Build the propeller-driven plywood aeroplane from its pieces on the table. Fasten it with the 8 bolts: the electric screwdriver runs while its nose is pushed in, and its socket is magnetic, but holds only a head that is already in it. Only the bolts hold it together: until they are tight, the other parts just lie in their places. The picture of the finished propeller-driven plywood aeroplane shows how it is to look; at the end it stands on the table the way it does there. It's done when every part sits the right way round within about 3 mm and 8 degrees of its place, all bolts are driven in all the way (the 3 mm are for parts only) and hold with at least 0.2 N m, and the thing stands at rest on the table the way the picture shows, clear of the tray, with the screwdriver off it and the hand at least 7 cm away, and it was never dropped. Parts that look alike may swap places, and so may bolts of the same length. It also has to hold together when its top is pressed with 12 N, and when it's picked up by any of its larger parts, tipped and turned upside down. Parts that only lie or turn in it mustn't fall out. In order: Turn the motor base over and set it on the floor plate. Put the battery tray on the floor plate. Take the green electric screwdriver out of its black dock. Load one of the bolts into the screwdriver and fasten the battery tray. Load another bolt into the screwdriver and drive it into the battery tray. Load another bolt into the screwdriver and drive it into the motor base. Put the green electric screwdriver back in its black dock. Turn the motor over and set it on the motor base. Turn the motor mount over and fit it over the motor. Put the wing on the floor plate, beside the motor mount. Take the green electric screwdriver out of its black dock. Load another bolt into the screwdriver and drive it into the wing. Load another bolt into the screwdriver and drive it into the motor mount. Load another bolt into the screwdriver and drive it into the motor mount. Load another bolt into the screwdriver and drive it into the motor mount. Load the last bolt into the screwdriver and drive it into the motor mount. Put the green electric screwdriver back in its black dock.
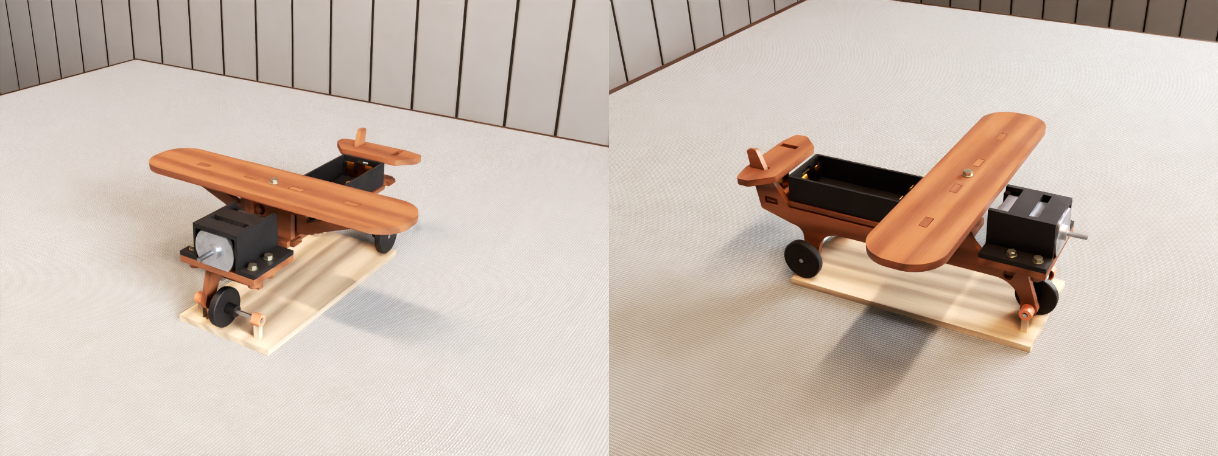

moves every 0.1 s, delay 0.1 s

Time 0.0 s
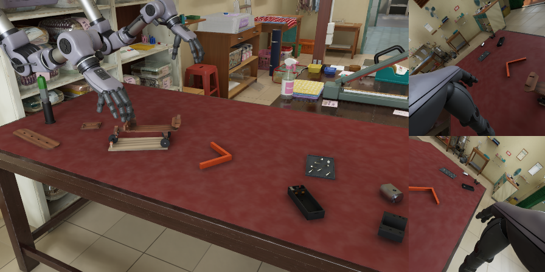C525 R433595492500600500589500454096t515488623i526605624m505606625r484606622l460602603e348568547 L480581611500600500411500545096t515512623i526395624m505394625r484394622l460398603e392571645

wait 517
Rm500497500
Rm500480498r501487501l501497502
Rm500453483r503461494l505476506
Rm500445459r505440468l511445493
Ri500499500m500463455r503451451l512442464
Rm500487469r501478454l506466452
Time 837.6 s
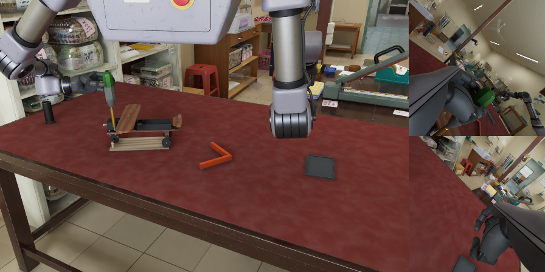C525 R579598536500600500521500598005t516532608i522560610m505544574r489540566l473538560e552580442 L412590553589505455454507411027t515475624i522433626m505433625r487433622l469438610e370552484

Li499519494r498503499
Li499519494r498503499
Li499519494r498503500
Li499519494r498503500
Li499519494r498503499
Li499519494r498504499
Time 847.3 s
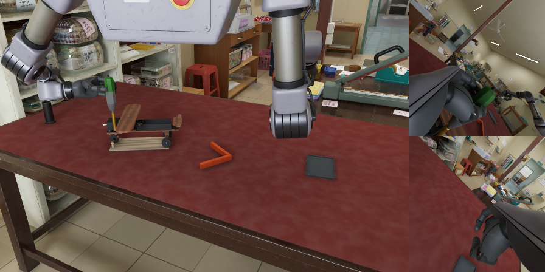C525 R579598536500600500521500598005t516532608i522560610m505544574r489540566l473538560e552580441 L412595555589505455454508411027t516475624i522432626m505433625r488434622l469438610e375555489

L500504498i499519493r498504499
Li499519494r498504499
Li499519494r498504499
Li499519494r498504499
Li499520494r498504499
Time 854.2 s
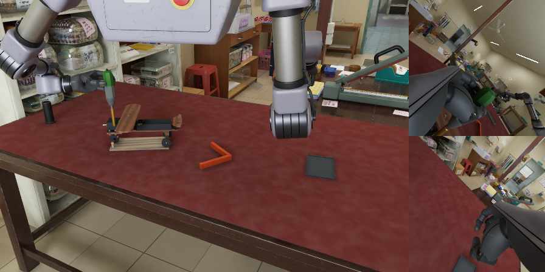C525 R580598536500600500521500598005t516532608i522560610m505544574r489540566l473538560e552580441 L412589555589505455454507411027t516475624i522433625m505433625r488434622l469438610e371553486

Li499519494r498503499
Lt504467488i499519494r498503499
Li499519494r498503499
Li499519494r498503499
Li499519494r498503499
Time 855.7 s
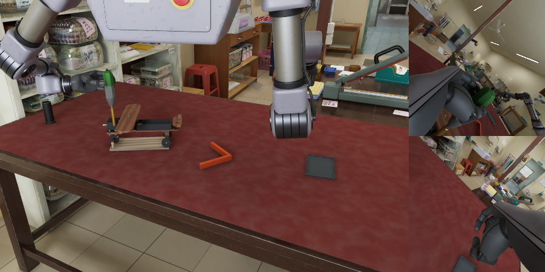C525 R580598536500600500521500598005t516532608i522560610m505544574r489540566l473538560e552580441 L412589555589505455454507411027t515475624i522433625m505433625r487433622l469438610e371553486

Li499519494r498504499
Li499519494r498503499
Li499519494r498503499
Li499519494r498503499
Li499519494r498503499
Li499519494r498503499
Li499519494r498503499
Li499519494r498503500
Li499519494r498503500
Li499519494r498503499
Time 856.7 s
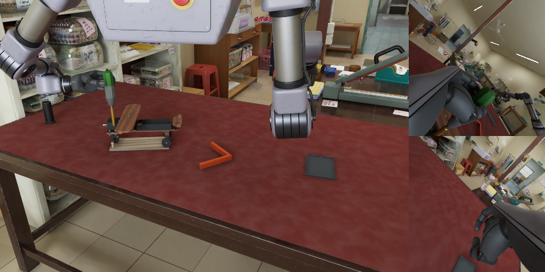C525 R580598536500600500521500598005t516532608i522560610m505544574r489540566l473538560e552580441 L412589555589505455454507411027t515475624i522433625m505433625r487433622l469438610e371553486

Li499519494r498504499
Li499519494r498504499
Li499519494r498503499
Li499519494r498503499
Li499519494r498503499
Li499519494r498503499
Li499519494r498503499
Li499519494r498503499
Li499519494r498503499
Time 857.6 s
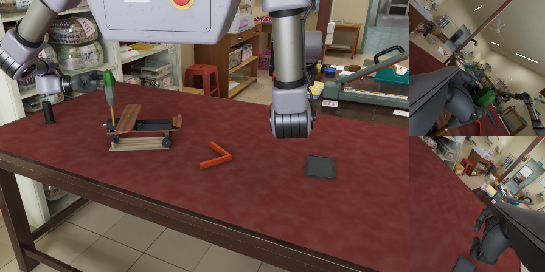C525 R580598536500600500521500598005t516532608i522560610m505544574r489540566l473538560e552580441 L412589555589505455454507411027t515475624i522433625m505433625r487433621l469438610e371553486

Li499519494r498503500
Li499519494r498503500
Li499519494r498503499
Li499519494r498504499
Li499519494r498504499
Li499519494r498503499
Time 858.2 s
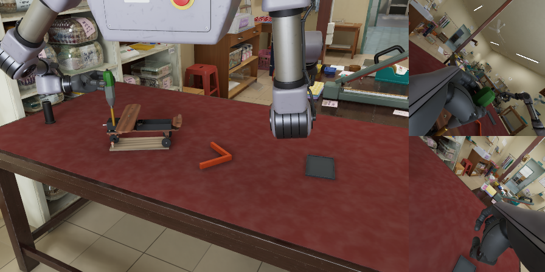C525 R580598536500600500521500598005t516532608i522560610m505544574r489540566l473538560e552580441 L412589555589505455454507411027t515475624i522433625m505433625r487433622l469438610e371553486

Li499519494r498503499
Li499519494r498503499
Li499519494r498503499
Li499519494r498503499
Li499519494r498503499
Li499519494r498503500
Li499519494r498503500
Li499519494r498503499
Li499519494r498504499
Li499519494r498504499
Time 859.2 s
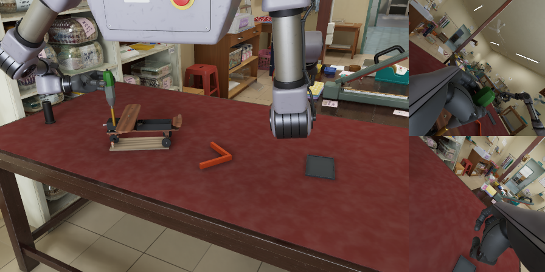C525 R580598536500600500521500598005t516532608i522560610m505544574r489540566l473538560e552580441 L412589555589505455454507411027t515475624i522433625m505433625r487433622l469438610e371553486

Li499519494r498503499
Li499519494r498503499
Li499519494r498503499
Li499519494r498503499
Li499519494r498503499
Li499519494r498503499
Li499519494r498503500
Li499519494r498503500
Li499519494r498503499
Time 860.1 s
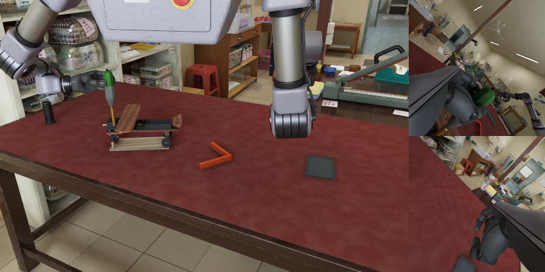C525 R580598536500600500521500598005t516532608i522560610m505544574r489540566l473538560e552580441 L412589555589505455454507411027t515475624i522433625m505433625r487433622l469438610e371553486

Li499519494r498504499
Li499519494r498504499
Li499519494r498503499
Li499519494r498503499
Li499519494r498503499
Li499519494r498503499
Li499519494r498503499
Li499519494r498503499
Li499519494r498503500
Li499519494r498503500
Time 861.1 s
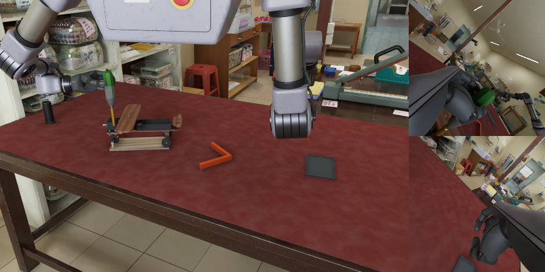C525 R580598536500600500521500598005t516532608i522560610m505544574r489540566l473538560e552580441 L412589555589505455454507411027t515475624i522433625m505433625r487433621l469438610e371553486

Li499519494r498503499
Li499519494r498504499
Li499519494r498504499
Li499519494r498503499
Li499519494r498503499
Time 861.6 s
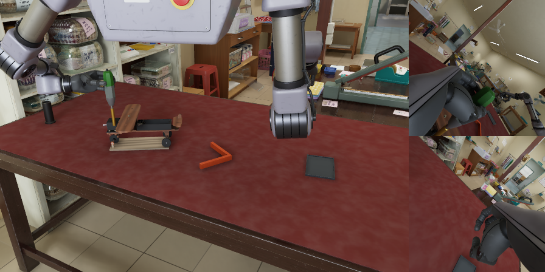C525 R580598536500600500521500598005t516532608i522560610m505544574r489540566l473538560e552580441 L412589555589505455454507411027t515475624i522433625m505433625r487434622l469438610e371553486

L500497500i499519494r498503499
L500488500i499519494r498503499
L500478500i499519494r498503499
L502470502500499500500i499519494r498503499
L508470505500498500500i499519494r498503500
L519475509500496500500i499519494r498503500
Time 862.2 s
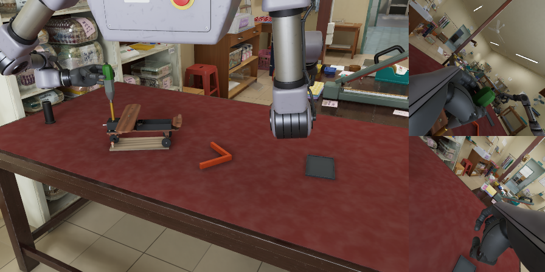C525 R579598536500600500521500598005t516532608i522560610m505544574r489540566l473538560e552580441 L412582555589505455455507411027t515475624i522433625m505433625r487433621l469438610e366548484

L531481512500494499500i499519494r498503499
L541486516500493499500i499519494r498504499
L545490518500492500500i499519494r498504499
L548491521500491500500i499519494r498503499
L547493521500490500500i499519494r498503499
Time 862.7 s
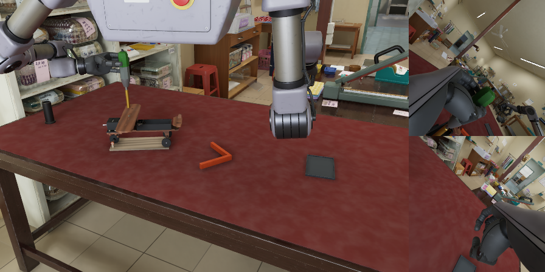C525 R580598536500600500521500598005t516532608i522560610m505544574r489540566l473538560e552580442 L431572563594505465465507407027t515475624i522433625m505433625r487434622l469438610e367551481

L548496521500490500500i499519494r498503499
L548499520500490500500i499519494r498503499
L548499519500490500500i499519494r498503499
L550498520500490500500i499519494r498503500
L550497520500490500500i499519494r498503500
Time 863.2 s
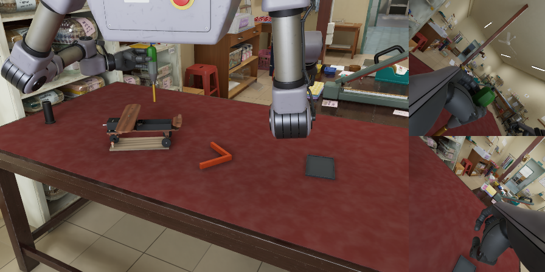C525 R579598536500600500521500598005t516532608i522560610m505544574r489540566l473538560e552580442 L452571573598505479479507403027t515475624i522433625m505433625r487433621l469438610e381563480

L550497522500490500500i499519494r498503499
L549498522500490500500i499519494r498504499
L549499521500490500500i499519494r498504499
L547500520500491500500i499519494r498503499
L543501518499492500500i499519494r498503499
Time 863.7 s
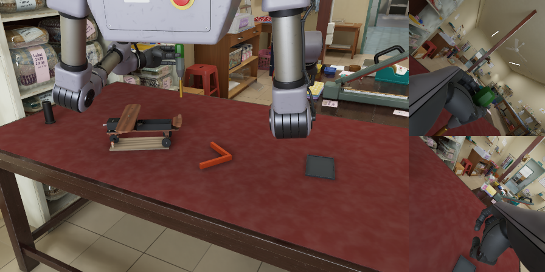C525 R579598536500600500521500598005t516532608i522560610m505544574r489540566l473538560e552580442 L480570585600504497496507400027t515475624i522433625m505433625r487434622l469438610e419578482

L534501515499493500500i499519494r498503499
L522500510500495500500i499519494r498503499
L511500504i499519494r498503499
Li499519494r498503500
Li499519494r498503500
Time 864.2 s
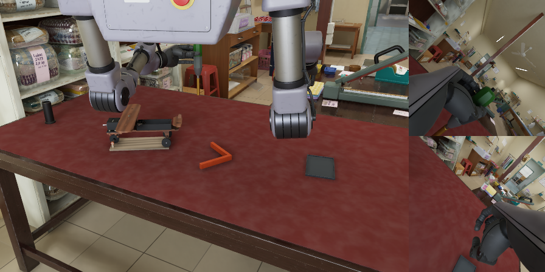C525 R580598536500600500521500598005t516532608i522560610m505544574r489540566l473538560e552580442 L492571591600504505505506400027t515475624i522433625m505433625r487433621l469438610e433578483

Li499519494r498503499
L500499501i499519494r498504499
Li499519494r498504499
Li499519494r498503499 B502501503
Li499519494r498503499 B507505510
